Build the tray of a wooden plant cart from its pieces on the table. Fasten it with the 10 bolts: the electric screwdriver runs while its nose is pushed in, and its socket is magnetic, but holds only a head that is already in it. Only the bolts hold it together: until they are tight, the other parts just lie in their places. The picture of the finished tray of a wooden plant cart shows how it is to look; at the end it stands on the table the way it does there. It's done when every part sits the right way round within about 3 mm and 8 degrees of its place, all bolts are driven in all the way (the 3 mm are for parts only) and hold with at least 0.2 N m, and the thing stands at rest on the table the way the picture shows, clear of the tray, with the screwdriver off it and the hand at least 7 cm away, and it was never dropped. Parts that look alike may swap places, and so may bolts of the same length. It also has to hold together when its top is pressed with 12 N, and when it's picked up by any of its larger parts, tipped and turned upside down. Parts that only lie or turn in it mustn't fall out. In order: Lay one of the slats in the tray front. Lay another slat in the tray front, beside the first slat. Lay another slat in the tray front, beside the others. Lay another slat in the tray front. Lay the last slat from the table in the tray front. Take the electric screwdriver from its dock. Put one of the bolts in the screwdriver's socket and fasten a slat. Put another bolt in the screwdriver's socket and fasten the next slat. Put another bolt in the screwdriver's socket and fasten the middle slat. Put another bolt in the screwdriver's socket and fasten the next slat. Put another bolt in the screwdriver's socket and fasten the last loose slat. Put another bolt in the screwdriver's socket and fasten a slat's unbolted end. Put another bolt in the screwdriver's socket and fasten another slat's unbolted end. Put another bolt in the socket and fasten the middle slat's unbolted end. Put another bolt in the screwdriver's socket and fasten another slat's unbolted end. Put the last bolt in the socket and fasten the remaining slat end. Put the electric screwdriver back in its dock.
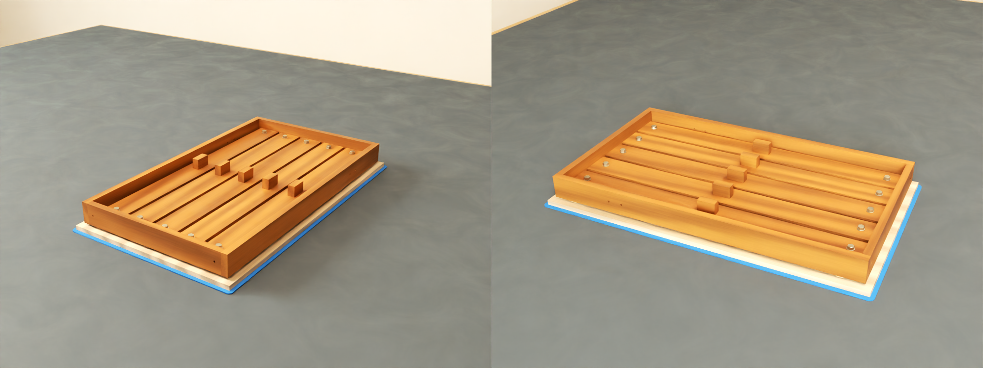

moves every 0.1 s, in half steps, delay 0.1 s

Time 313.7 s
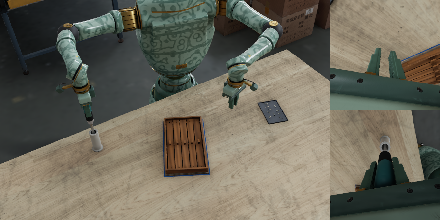C544 R401786550500600500469500595031e380736619 L557813579499600501440500420019e602753634

R509440504 L547508517500406500500
R514450504 L548508520500406500500
R516466503 L548510520502408501500
R516476503 L549508518502406501500
R514486504 L548508520500406500491
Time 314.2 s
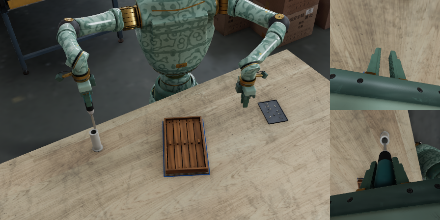C544 R404773551500600500469500595031e382729619 L571816583499600501526501404019e610749642

R509492504 L547510521500408500500
L548510520500406500500
L549512518500406500500e521486522
Re501496503 L548516520500406500500
L546516519500406500500
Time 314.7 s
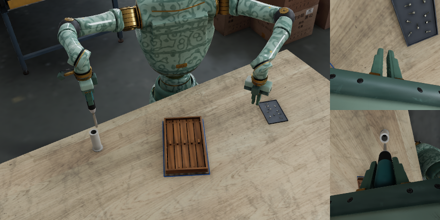C544 R406772551500600500469500595031e383729619 L584819588499600500592501461009e617746649

L544516520500406500500
L544520520502408501500
L543520517500408500500
L542522514500408500500
L539524515500412500500
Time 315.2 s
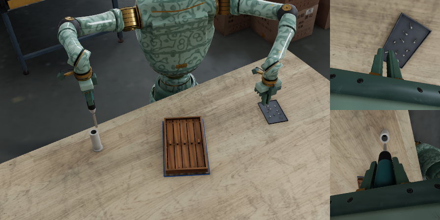C544 R406772551500600500469500595031e383728619 L596825592499600500587501549009e622745656

L532522512500424500500e505496509
L525518509500438500500
L517514506500454500500
L513510506500470500500
L506504505500486500500
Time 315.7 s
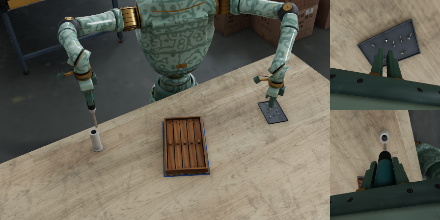C544 R406772551500600500469500595031e383728619 L604830594498600500544500590009e623745658

hold
R499496502
L500500500
hold
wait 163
L499506502
